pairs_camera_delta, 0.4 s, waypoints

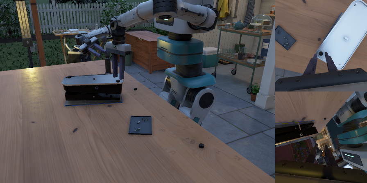R -213 -227 1395, 66 47 -59, 72 -62 32, 30. L -97 -80 1179, -3 92 38, -76 -27 59, 34. Base. Camera 1282, 0 -92 -38

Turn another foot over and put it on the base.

R: position x=+0 y=+0 z=+0 | L: position x=+19 y=-24 z=+26 rotation rx=+1.0 ry=+14.0 rz=+10.0 | base forward=+0 left=+0 turn_left=+0.0
